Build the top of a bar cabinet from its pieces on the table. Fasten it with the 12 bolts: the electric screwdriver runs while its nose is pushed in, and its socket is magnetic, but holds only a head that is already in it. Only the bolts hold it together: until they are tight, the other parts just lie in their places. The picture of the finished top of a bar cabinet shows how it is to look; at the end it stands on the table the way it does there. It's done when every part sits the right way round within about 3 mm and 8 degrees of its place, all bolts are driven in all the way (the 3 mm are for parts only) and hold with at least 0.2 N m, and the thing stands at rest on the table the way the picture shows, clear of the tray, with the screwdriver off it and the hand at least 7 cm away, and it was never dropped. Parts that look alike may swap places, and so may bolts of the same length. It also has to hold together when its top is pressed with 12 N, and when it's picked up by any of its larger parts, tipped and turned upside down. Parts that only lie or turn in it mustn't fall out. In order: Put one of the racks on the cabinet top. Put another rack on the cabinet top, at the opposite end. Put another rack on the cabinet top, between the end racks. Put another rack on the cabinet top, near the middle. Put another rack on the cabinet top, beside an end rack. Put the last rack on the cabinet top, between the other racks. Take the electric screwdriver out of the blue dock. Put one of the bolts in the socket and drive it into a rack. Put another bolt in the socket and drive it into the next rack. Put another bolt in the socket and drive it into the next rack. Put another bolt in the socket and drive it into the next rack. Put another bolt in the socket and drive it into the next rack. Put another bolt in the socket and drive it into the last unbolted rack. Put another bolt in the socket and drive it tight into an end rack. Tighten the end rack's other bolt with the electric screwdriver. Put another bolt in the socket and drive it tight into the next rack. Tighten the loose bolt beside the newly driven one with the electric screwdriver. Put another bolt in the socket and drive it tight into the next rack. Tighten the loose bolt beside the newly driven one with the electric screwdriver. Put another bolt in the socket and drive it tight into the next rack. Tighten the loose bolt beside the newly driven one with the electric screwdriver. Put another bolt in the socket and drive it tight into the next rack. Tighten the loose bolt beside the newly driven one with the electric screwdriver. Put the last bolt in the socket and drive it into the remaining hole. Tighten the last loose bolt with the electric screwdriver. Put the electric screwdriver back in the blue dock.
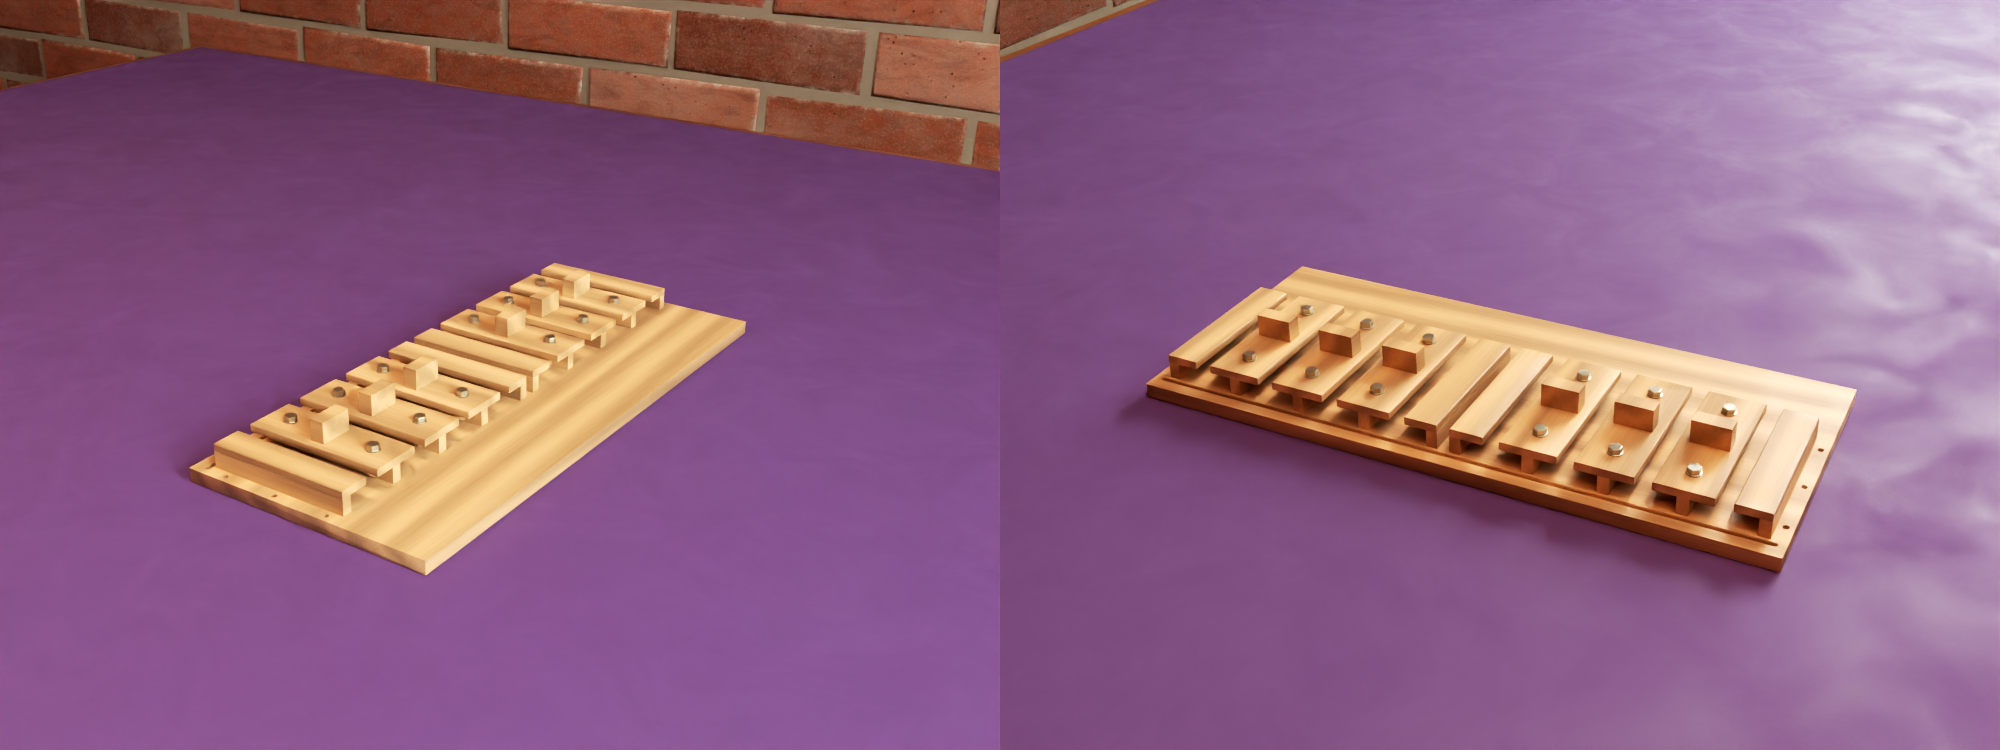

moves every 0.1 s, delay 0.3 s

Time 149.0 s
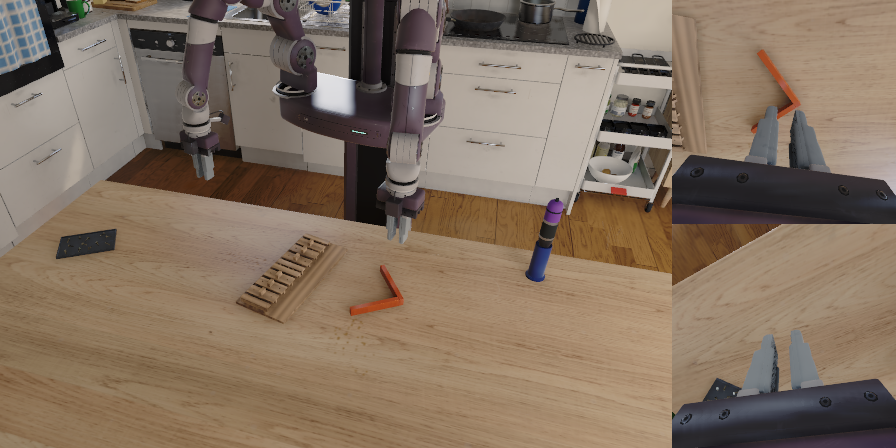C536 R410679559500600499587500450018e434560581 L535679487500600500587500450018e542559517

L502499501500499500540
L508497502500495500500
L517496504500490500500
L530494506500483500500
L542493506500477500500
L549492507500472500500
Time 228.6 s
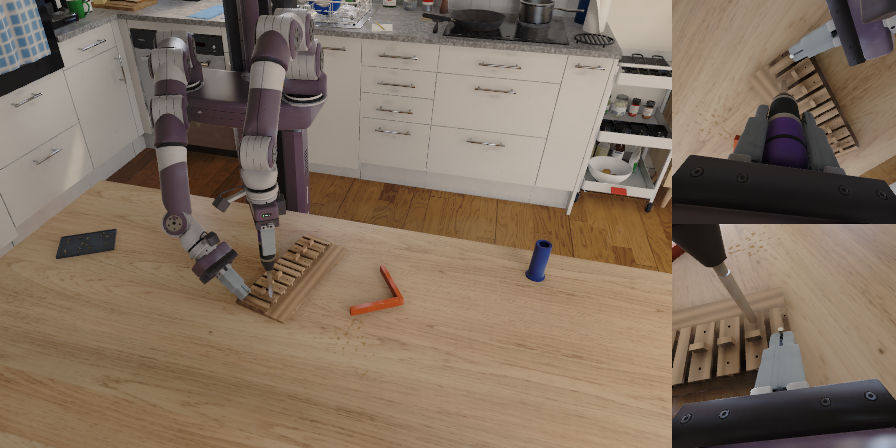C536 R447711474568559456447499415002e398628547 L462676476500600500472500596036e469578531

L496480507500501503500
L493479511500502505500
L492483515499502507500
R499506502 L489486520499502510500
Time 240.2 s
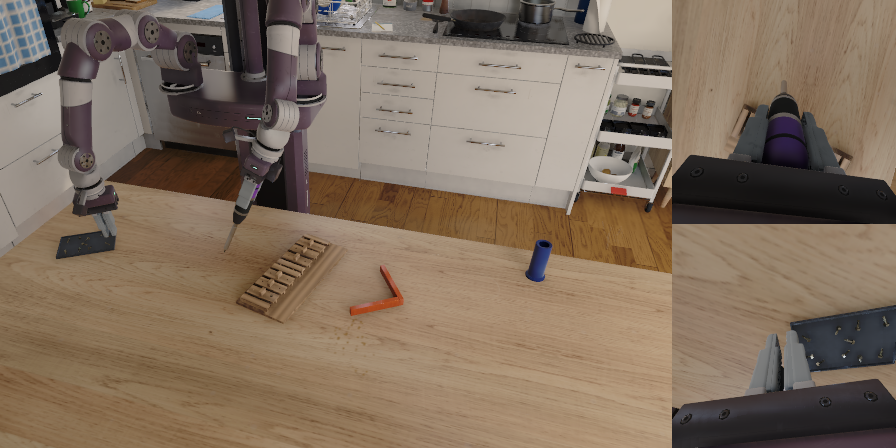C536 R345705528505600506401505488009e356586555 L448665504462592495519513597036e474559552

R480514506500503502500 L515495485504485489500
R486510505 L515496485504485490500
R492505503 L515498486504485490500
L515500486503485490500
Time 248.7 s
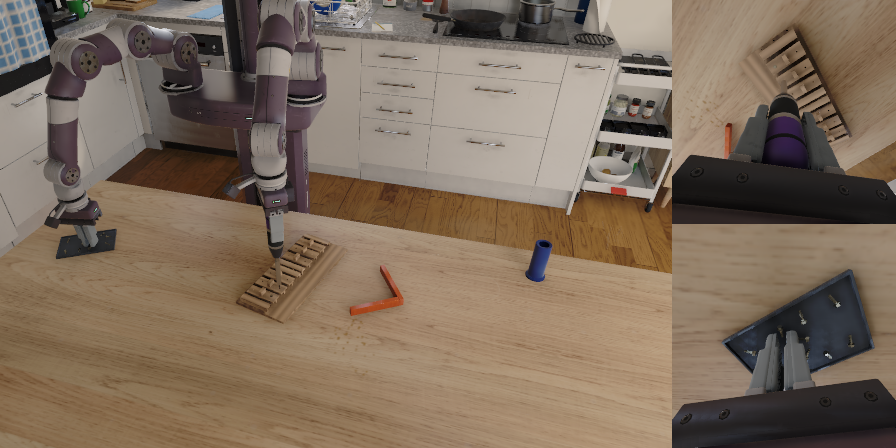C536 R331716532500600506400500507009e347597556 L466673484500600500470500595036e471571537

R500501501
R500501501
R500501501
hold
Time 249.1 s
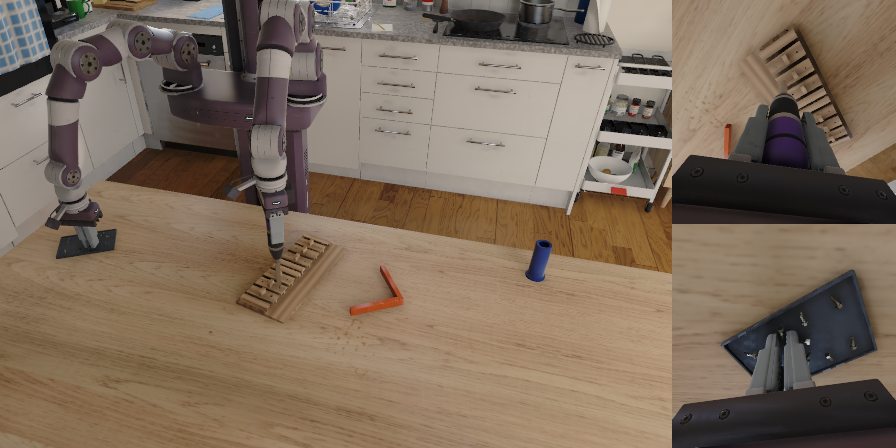C536 R332717532500600506400500507009e347597556 L466674484500600500470500595036e471571536

hold
hold
hold
hold
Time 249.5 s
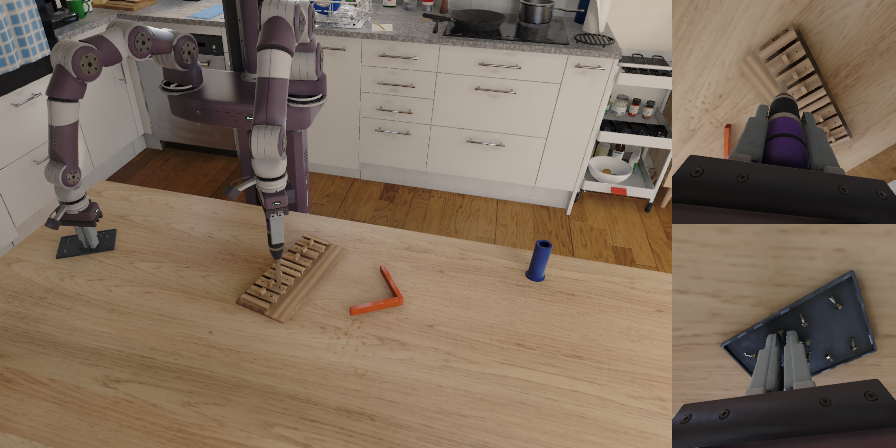C536 R332717532500600506400499507009e347597556 L466674484500600500470500595036e471571536

hold
hold
hold
hold
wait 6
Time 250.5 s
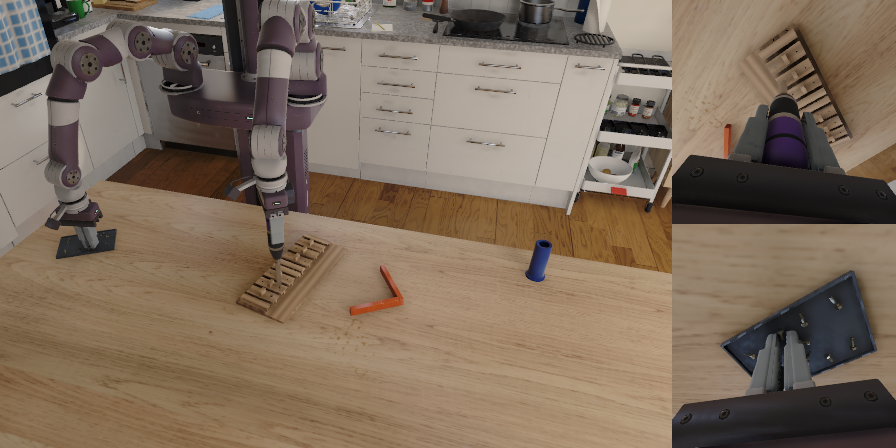C536 R332717532500600506400499507009e347597556 L466674484500600500470500595036e471571536

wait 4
L500499501
R501500502 L500500501
R501499503 L500501501
L500501502
R500499502 L501501502
hold
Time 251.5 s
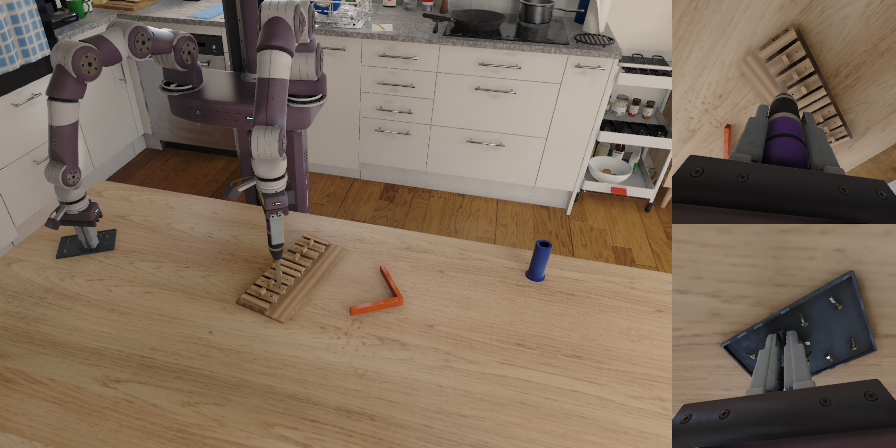C536 R332717532500600506400499507009e347597556 L466675484500600500470500595036e471572536

hold
hold
hold
hold
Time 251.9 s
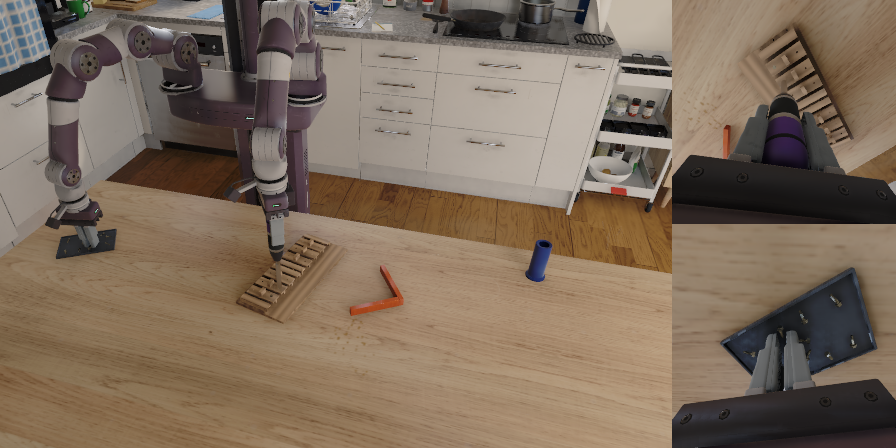C536 R332717532500600506400500507009e347597556 L466675484500600499470500595036e471572536

hold
hold
hold
hold
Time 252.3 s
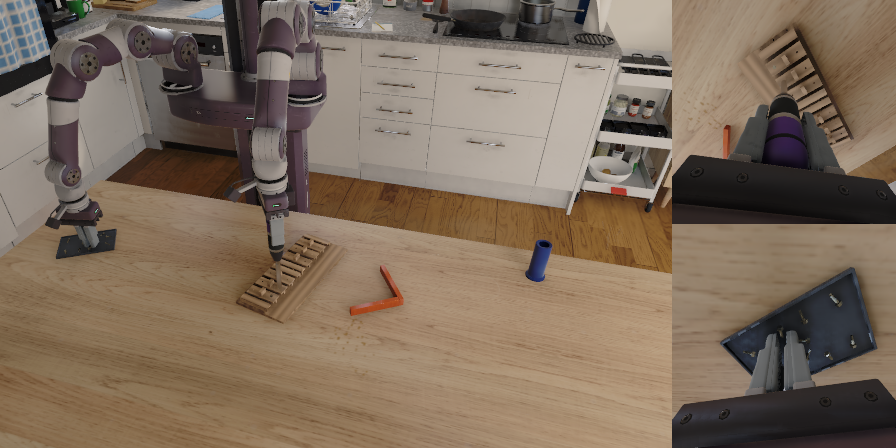C536 R332717532500600506400500507009e347597556 L466675484500600499470500595036e471572536

hold
hold
hold
hold
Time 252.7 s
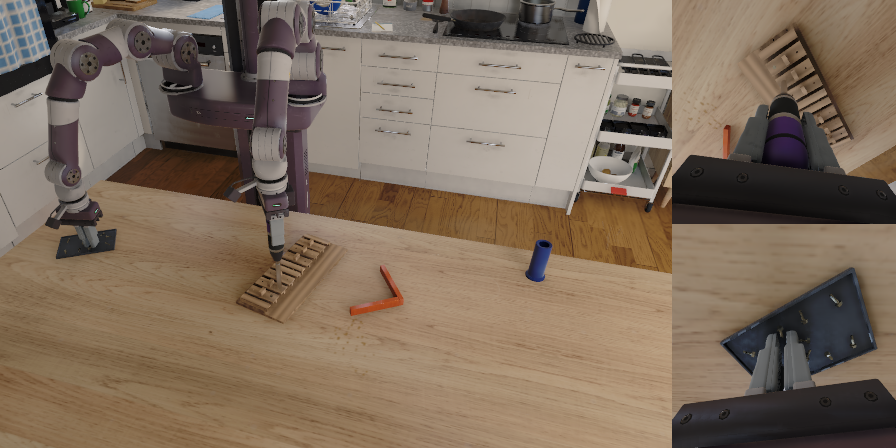C536 R332717532500600506400500507009e347597556 L466675484500600499470500595036e471572536

hold
hold
hold
hold
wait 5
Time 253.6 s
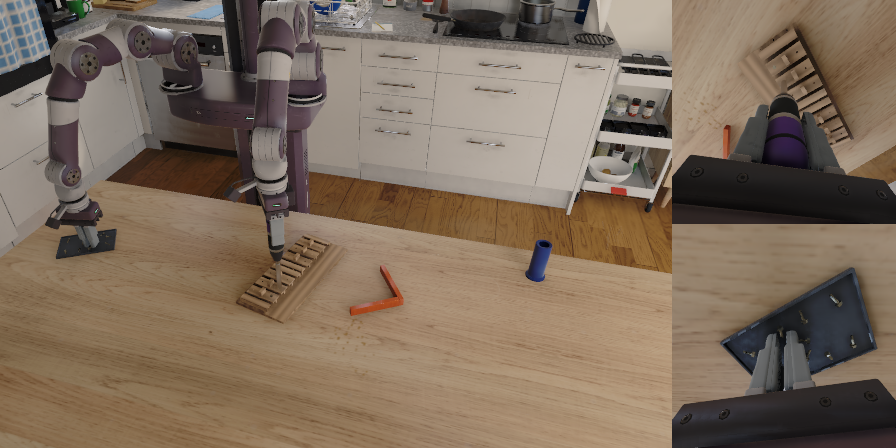C536 R332717532500600506400500507009e347597556 L466675484500600499470500595036e471572536

hold
hold
hold
hold
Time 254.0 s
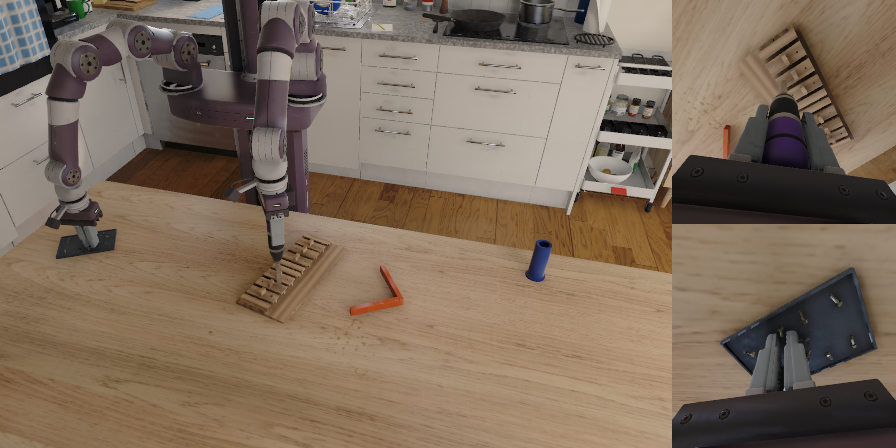C536 R332717532500600506400500507009e347597556 L466675484500600499470500595036e471572536

hold
hold
hold
hold
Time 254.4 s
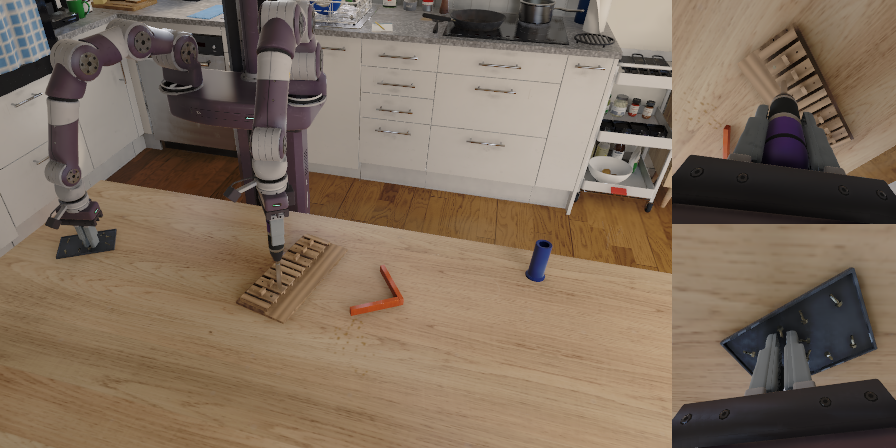C536 R332717532500600506400500507009e347597556 L466675484500600499470500595036e471572536

hold
R500499501500500500491
L500500501
L500502501
L500504501
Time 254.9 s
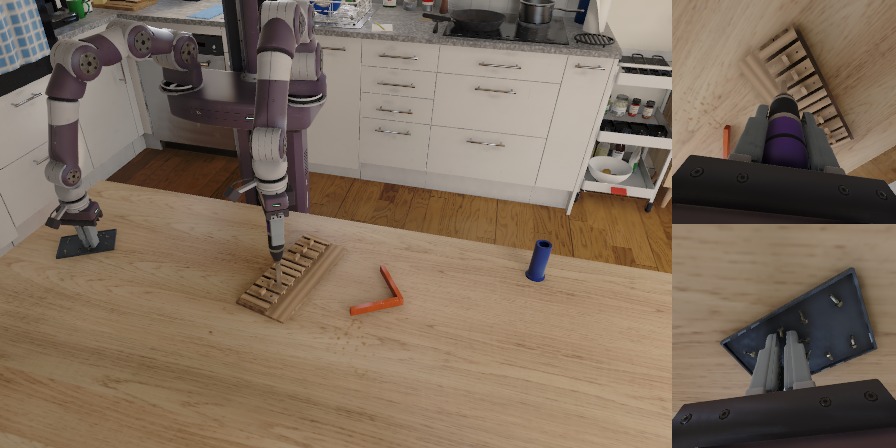C536 R332717532500600506400500507009e347597556 L466675484500600499470500595036e471572536

R501499500 L501505501
R501497501 L500505501
R501489499
R506480498
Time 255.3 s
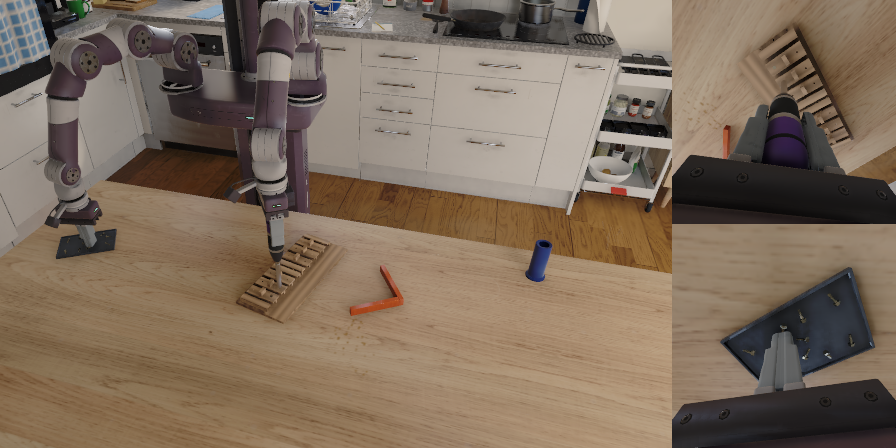C536 R332717532500600506400500507000e347597556 L466676484500600499470501595036e471572535

R512474495499498499500
R524478489497494496500
R536487483495490493500
R543494478494488492500
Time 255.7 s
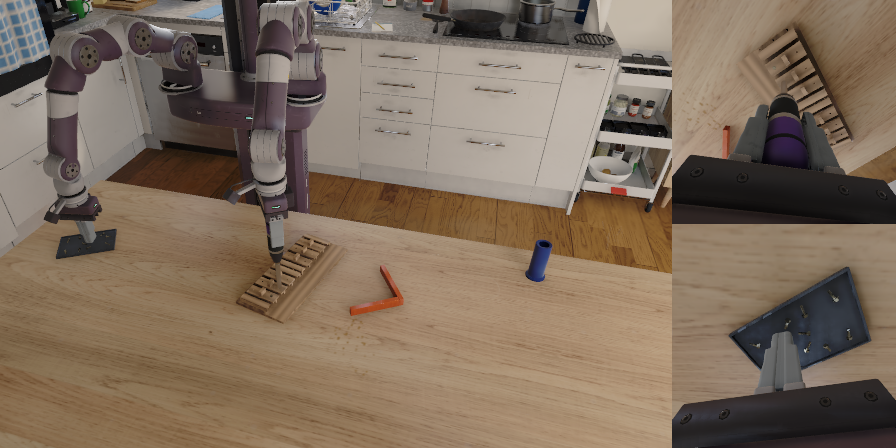C536 R334710531500600505400500506000e349590556 L466676484500600500470500595036e471573535

R546496475493487491500
R547497474492487491500 L501502501
R549498475491487491500 L501501501
R549497475491487492500
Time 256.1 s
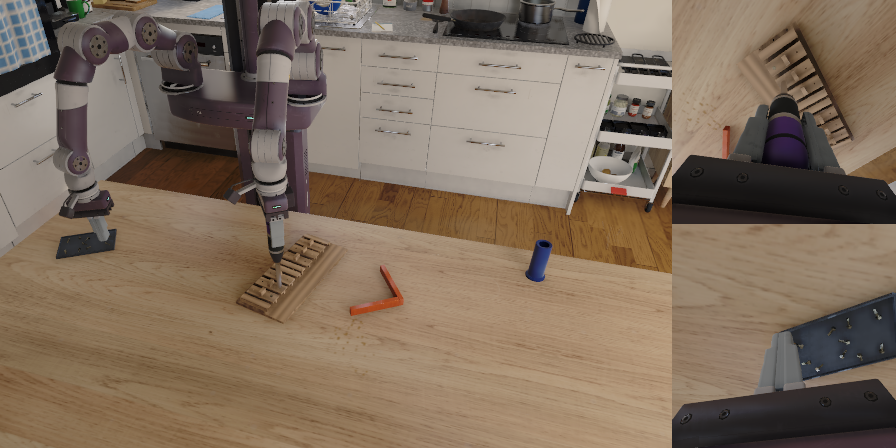C536 R350706523510599498401510490000e357587554 L466677484500600500470500595036e471573535

R549495474490487492500 L500500501
R549495475490487492500
R548496475489487492500
R548498476489488492500
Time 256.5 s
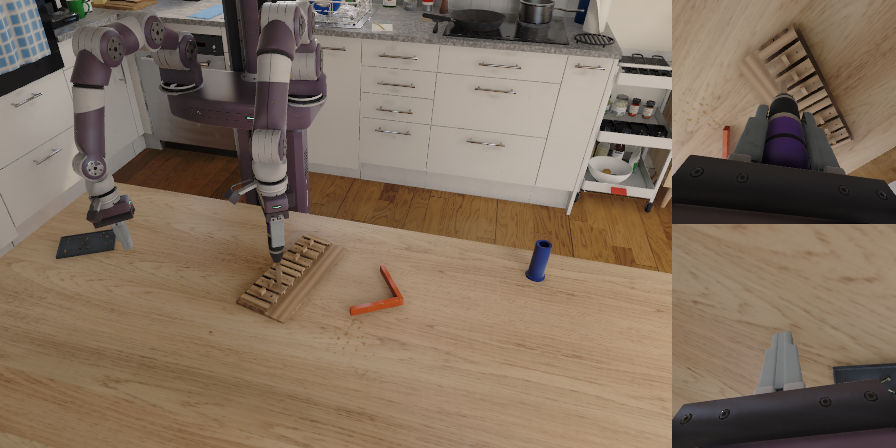C536 R371705512522597490406518470000e367589551 L466676484500600500470500595036e471573535

R548498476489488493500
R548498476488488494500
R549497476488488493500e521512494
R549496476487488493500
